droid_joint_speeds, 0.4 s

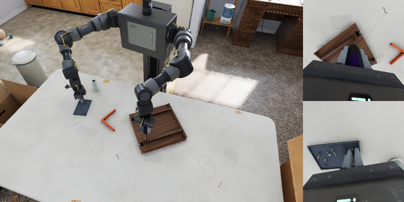R joints 83 35 -115 86 -61 -4 23, 533 -310 15, 0 0 -100, -88 -47 0, 9. L joints 104 23 -125 69 -66 22 -43, 635 291 186, 0 0 -100, 0 -100 0, 33. Torso joints 745. Base. Camera 1174 589 1166, -58 -28 -76, -45 89 1

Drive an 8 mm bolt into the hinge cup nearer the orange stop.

[0.00, 0.00, 0.01, 0.01, 0.00, -0.01, 0.02, 1.00, -0.01, 0.00, 0.00, 0.00, 0.00, -0.01, 0.00, 1.00, 0.000, 0.000, 0.000, 0.000]
